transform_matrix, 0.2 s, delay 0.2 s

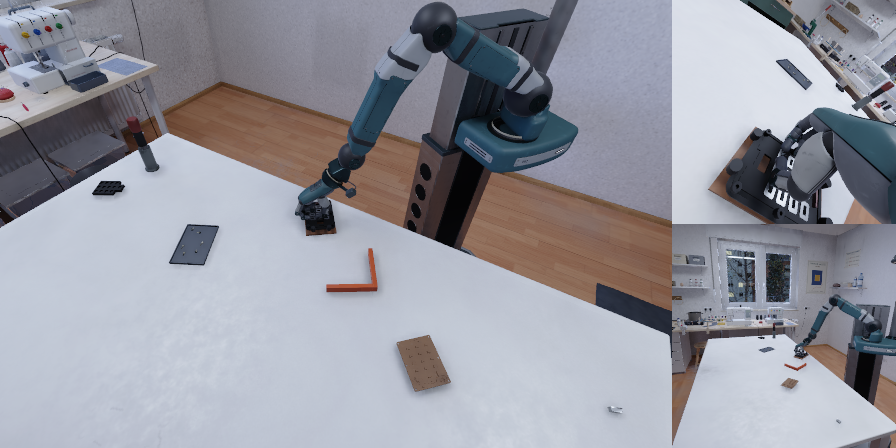R -68 -567 12, 8 -3 -100, -36 -93 0, 4, tips 18 33 106, 19 59 108, 6 44 68. Base. Camera 660 -846 780, -63 31 -71, 43 90 2
matrix: 0.930 -0.359 0.078 -0.068 -0.358 -0.933 -0.029 -0.567 0.083 -0.001 -0.997 0.012; gripper: 0.004; thumb: 0.018 0.033 0.106; index: 0.019 0.059 0.108; middle: 0.006 0.044 0.068
base: 0.000 0.000 0.000

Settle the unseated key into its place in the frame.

matrix: 0.930 -0.358 0.078 -0.068 -0.357 -0.934 -0.029 -0.566 0.083 -0.001 -0.997 0.012; gripper: 0.002; thumb: 0.017 0.033 0.106; index: 0.019 0.058 0.108
